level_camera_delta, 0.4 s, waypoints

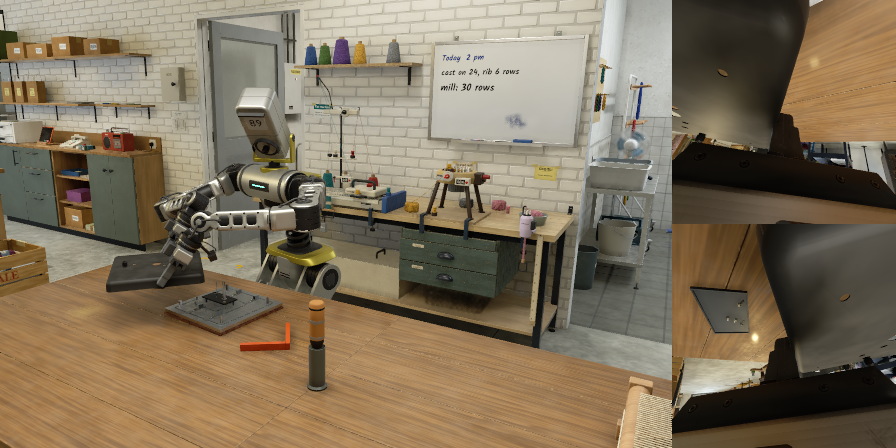R -576 523 1724, -56 81 -19, 29 -2 -96, 0. L -493 522 1449, -57 81 -15, 28 2 -96, 0. Base. Camera 666, 0 24 97, 100 0 0

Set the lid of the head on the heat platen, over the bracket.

R510497494497499499500 L497498516503505502501 B500500500
